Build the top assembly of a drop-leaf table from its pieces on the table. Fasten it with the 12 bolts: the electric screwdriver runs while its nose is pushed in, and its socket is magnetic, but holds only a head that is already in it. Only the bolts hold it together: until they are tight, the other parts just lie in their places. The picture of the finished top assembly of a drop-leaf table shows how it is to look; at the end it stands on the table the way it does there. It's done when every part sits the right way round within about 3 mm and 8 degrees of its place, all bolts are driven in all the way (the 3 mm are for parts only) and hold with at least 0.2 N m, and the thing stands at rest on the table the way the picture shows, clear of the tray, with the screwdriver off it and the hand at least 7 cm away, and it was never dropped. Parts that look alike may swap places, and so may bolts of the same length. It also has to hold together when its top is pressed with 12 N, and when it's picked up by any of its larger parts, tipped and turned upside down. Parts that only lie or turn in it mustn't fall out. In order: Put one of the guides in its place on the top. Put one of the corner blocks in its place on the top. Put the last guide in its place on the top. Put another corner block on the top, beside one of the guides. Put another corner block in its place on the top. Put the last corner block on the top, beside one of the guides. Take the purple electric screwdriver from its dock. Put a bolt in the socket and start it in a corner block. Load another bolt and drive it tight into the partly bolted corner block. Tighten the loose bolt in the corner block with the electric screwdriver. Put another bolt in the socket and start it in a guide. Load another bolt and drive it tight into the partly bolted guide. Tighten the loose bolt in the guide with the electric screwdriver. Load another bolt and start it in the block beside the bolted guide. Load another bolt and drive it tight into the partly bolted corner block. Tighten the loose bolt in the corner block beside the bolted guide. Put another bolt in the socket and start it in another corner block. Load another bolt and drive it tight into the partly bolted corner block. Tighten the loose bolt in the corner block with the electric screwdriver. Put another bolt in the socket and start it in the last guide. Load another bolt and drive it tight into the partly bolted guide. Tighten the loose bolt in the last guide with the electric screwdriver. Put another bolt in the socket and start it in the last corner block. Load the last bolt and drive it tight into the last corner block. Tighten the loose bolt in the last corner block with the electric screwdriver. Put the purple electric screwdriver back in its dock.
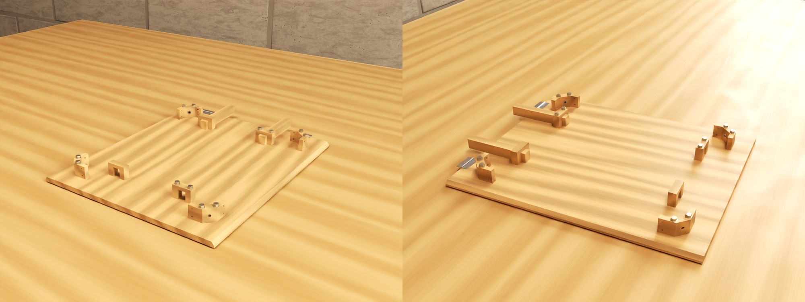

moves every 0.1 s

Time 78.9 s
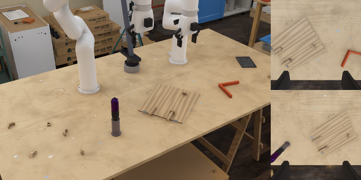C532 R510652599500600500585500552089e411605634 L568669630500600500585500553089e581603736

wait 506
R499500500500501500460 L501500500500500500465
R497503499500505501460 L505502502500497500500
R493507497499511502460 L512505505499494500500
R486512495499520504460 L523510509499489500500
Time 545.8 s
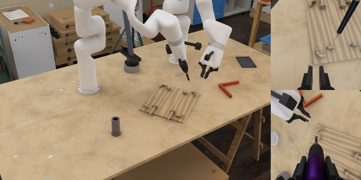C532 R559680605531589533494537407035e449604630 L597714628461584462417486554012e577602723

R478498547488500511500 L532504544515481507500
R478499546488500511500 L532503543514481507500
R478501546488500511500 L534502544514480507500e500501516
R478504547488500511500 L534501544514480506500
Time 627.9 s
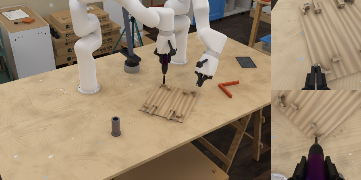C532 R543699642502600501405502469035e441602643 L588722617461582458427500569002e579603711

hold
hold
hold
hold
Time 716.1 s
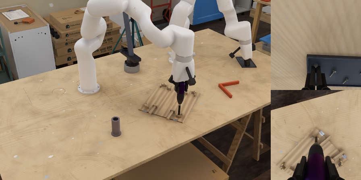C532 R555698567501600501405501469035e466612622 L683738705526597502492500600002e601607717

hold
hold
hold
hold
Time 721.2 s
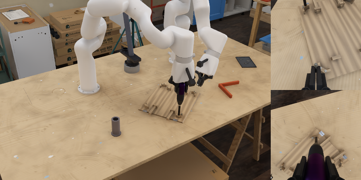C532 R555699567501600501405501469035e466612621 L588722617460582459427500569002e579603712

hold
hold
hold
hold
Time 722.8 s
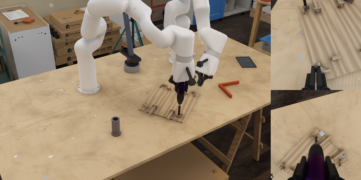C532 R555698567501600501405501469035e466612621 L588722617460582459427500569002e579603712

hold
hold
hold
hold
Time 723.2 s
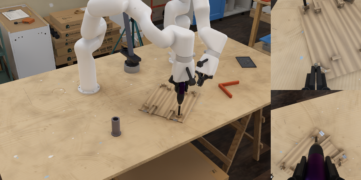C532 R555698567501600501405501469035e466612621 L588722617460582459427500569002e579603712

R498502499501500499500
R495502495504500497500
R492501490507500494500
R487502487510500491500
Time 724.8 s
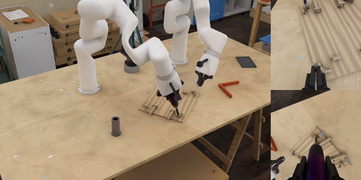C532 R544700555529591530411537474035e459612613 L588722617460582459427500569002e579603712

hold
hold
R500499500
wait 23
R500494500
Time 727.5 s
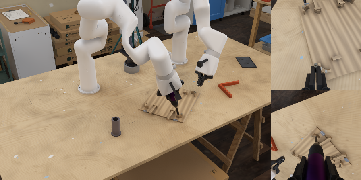C532 R544700555528591530411537474035e459612613 L588722617460582459427500569002e579603712

R501489501
R508483506496500504500
R515483514491500508500
R523484522488500511500
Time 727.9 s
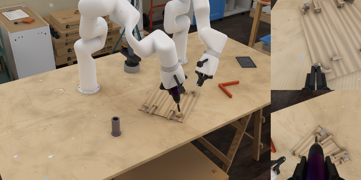C532 R548694559522595523408528472035e459611616 L588722617460582459427500569002e579603712

R523486523486500512500
R523486523486500512500
R522487522487500512500
R517492516490500509500
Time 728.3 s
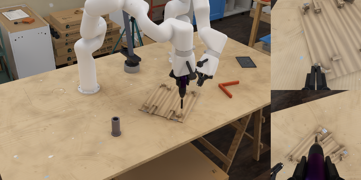C532 R557688567505600504405506469035e464611621 L588722617460582459427500569002e579603712

R510500510494500506500
R504503503497500503500
hold
hold
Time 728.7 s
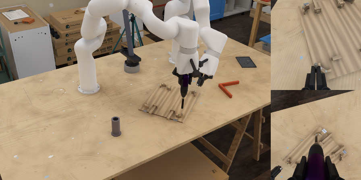C532 R559689569501600500405501469035e467612621 L588722617460582459427500569002e579603712

hold
hold
hold
hold
hold
hold
hold
hold
R500499500
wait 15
R500502500
R500507500
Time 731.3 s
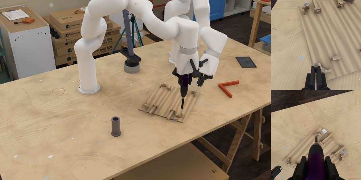C532 R559689569501600501405501469035e467612621 L588722617460582459427500569002e579603712

R500512499
R500514499
R500510499
R500506500
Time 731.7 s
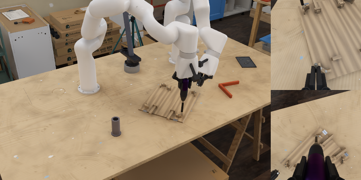C532 R559695569501600501405501469035e468613621 L588722617460582459427500569002e579603712

R500503500
R500502500
R500502500
R500502500
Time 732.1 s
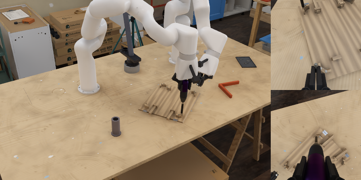C532 R559696569501600501405501469035e468613621 L588722617460582459427500569002e579603712

R499503500
R499504500
R499505500
R499507500
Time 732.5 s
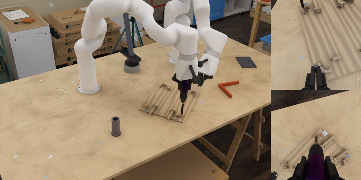C532 R559697568501600500405501469035e468613621 L588722617460582459427500569002e579603712

hold
R498507501
R498507501
R499505501
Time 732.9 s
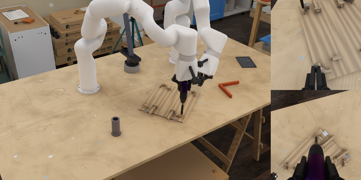C532 R559698568501600500405501469035e468613621 L588722617460582459427500569002e579603712

R499507501
R499507501
R499507501
hold
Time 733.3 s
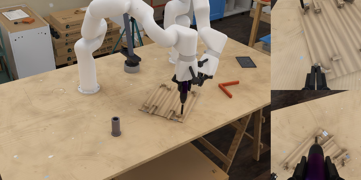C532 R559698568501600500405501469035e468613621 L588722617460582459427500569002e579603712

hold
R499507501
hold
R498507500
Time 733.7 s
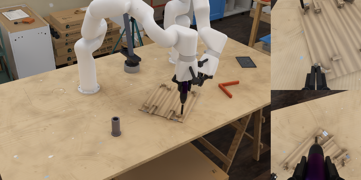C532 R559698568501600500405501469035e468613621 L588722617460582459427500569002e579603712

hold
hold
R499507501
hold
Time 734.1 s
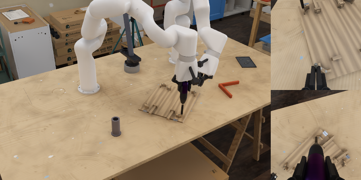C532 R559698568501600501405501469035e468613621 L588722617460582459427500569002e579603712

hold
hold
hold
hold
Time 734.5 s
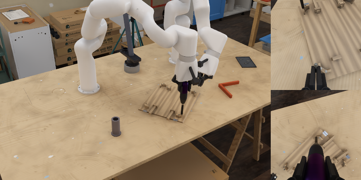C532 R559698568501600500405501469035e468613621 L588722617460582459427500569002e579603712

hold
hold
hold
hold
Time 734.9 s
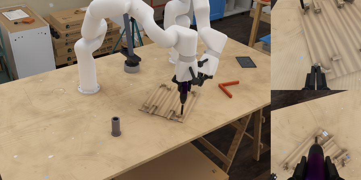C532 R559698568501600500405501469035e468613621 L588722617460582459427500569002e579603712

R498507501
hold
hold
R499507501
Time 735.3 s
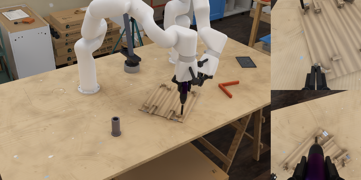C532 R559699568501600500405501469035e468613621 L588722617460582459427500569002e579603712

hold
hold
hold
hold
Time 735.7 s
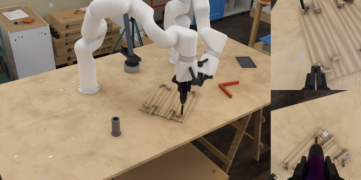C532 R559699568501600500405501469035e468613621 L588722617460582459427500569002e579603712

hold
R498507501
hold
hold
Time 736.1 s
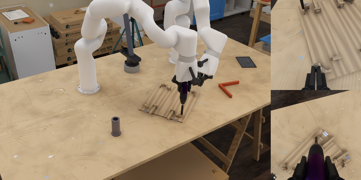C532 R559699568501600500405501468035e468613621 L588722617460582459427500569002e579603712

hold
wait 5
R499504501
R499501501
R499500500
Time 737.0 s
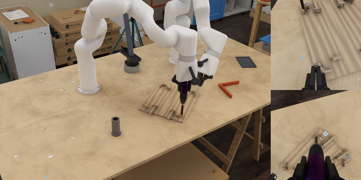C532 R559698568501600500405501469035e468613621 L588722617460582459427500569002e579603712

R500501500
hold
hold
hold
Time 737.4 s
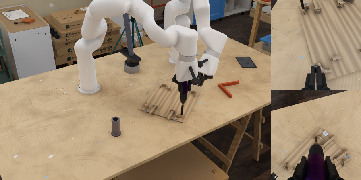C532 R559698568501600501405501469035e468613620 L588722617460582459427500569002e579603712

hold
hold
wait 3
R498502499501500500500
R496501495503500497500
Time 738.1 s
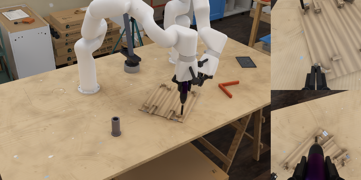C532 R559698568502600501405502468035e468613620 L588722617460582459427500569002e579603712

R492501491506500494500
R488502486509500492500
R486503485511500490500
R485505484511500490500
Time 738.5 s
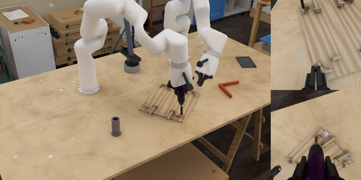C532 R554699562516597516407520470035e464612617 L588722617461582459427500569002e579603712

R486505485510500490500
R487506486509500491500
R489505488508500493500
R493504492504500496500
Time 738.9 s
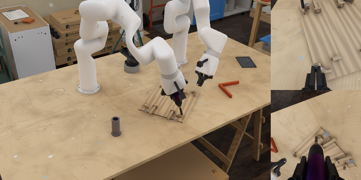C532 R549701557529591530411537474035e461612613 L588722617461582459427500569002e579603712

R496502496501500499500
R498499498
R498498498
R499496498
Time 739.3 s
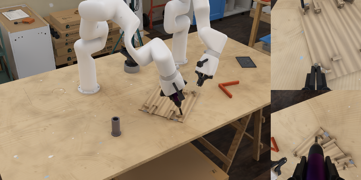C532 R548701556529591530411537474035e460612612 L588722617460582459427500569002e579603712

R500494498500500501500
hold
hold
hold
R500499500
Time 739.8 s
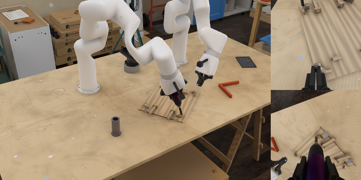C532 R548700556528591530410536474035e460612612 L588722617460582459427500569002e579603712

hold
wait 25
R500495500
R500490500
R503482506501500499500
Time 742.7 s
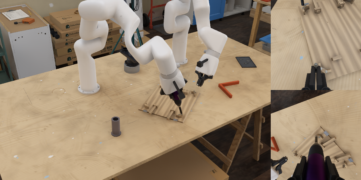C532 R548698556529591530411537474035e460612612 L588722617460582459427500569002e579603712

R507478516502500498500
R513478528503500497500
R517481536503500496500
R519485542505500496500
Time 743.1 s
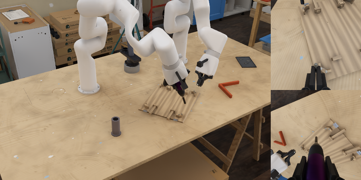C532 R553690566532589533412541476035e458609617 L588722617460582459427500569002e579603712

R521486544505499496500
R521488544505499496500
R521489545505500495500
R519490540504500496500
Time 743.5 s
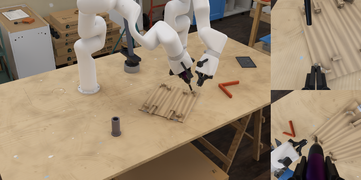C532 R562685585537584539415548479035e456607622 L588722617460582459427500569002e579603712

R516493533504500497500
R512498523
R508505514502500499500
R505505506
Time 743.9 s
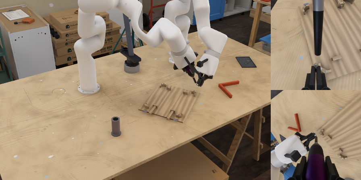C532 R567684595540582542416551480035e456607624 L588722617460582459427500569002e579603712

R502503501500500499500
hold
hold
hold
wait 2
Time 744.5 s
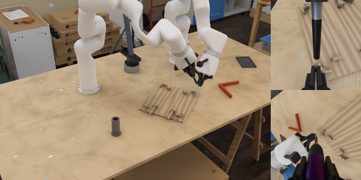C532 R568685595540581542417551480035e456607624 L588722617460582459427500569002e579603712

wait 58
L500499499
L498497498
L497496497
L496496497
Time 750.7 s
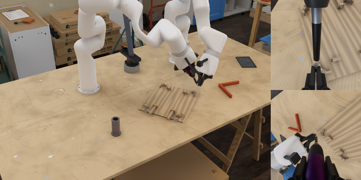C532 R568685595540581542417551480035e456607624 L588721617460582459427500569002e579603712

L498497498
L498496498
L498497498
hold
